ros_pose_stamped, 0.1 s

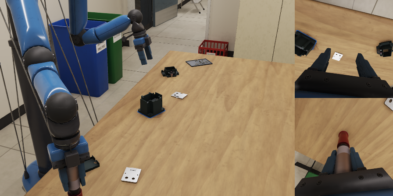R 519 -623 152, 5 -6 -100, 67 74 -1, 35. L 384 272 172, 26 0 -96, 0 100 0, 70. Base. Camera 943 -1146 737, -33 83 -46, 93 36 -2
right_pose: {position: {x: 0.5185, y: -0.6226, z: 0.1515}, orientation: {x: 0.357, y: 0.933, z: -0.019, w: 0.035}}
right_gripper: {position: 0.0349}
left_pose: {position: {x: 0.3835, y: 0.2716, z: 0.1719}, orientation: {x: -0.001, y: 0.991, z: 0.000, w: 0.133}}
left_gripper: {position: 0.0703}
base: {forward: 0.0000, left: 0.0000, turn_left: 0.000}

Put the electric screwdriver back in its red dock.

right_pose: {position: {x: 0.5204, y: -0.6226, z: 0.1512}, orientation: {x: 0.358, y: 0.933, z: -0.017, w: 0.038}}
right_gripper: {position: 0.0659}
left_pose: {position: {x: 0.3840, y: 0.2717, z: 0.1718}, orientation: {x: -0.001, y: 0.991, z: -0.001, w: 0.133}}
base: {forward: 0.0002, left: -0.0001, turn_left: 0.000}
